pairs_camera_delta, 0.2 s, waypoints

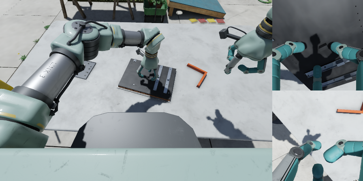R 344 -73 438, 0 52 86, 90 -37 23, 10, tips 0 0 147, 17 10 108, -17 10 109. L 71 -92 700, 0 52 85, 31 -81 50, 56, tips 0 36 146, 31 -18 146, -31 -18 146. Base. Head 0 59. Camera 1366, 0 -52 -86

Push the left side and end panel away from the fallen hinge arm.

R: position x=+0 y=+0 z=+0 grip=+1 thumb thumb_x=+0 thumb_y=-1 thumb_z=+1 index index_x=+0 index_y=+0 index_z=+0 middle middle_x=+0 middle_y=+0 middle_z=+0 | L: position x=+0 y=+10 z=+14 rotation rx=+0.1 ry=+0.5 rz=+0.3 grip=-1 thumb thumb_x=+0 thumb_y=+0 thumb_z=+0 index index_x=+0 index_y=+0 index_z=+0 middle middle_x=+0 middle_y=+0 middle_z=+0 | base forward=+0 left=-1 turn_left=+0.0
